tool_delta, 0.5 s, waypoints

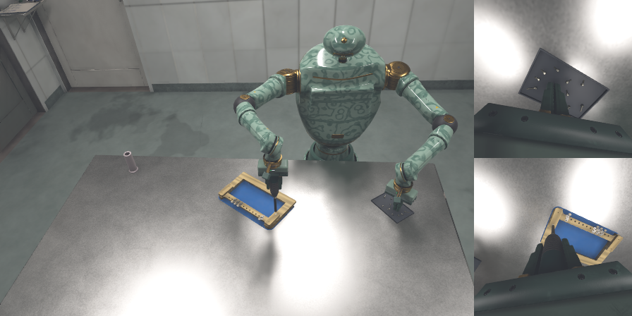R 31 1076 1028, 0 100 -1, -99 0 11, 35. L 534 1267 1033, 0 100 0, -72 0 70, 2. Base. Camera 1282, -7 66 74, 99 11 0

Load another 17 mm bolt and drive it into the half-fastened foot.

R499496479501500501490 L500501479500500504501 B500500500
